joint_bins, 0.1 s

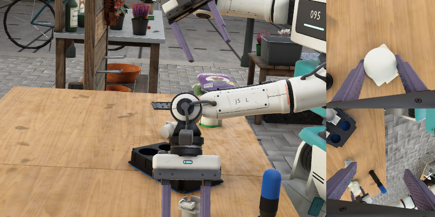R joints 88 37 -67 90 123 -91 4, 424 -56 1128, -27 58 -77, -74 39 55, 100. L joints 72 31 -84 50 56 -83 -77, 617 408 831, 8 41 -91, 98 -19 0, 60. Torso joints 389. Base. Camera 943 1292 1363, -28 -92 -27, -96 27 6

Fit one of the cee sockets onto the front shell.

128 128 128 128 128 128 128 200 130 130 129 132 129 124 129 100 128 128 128 128
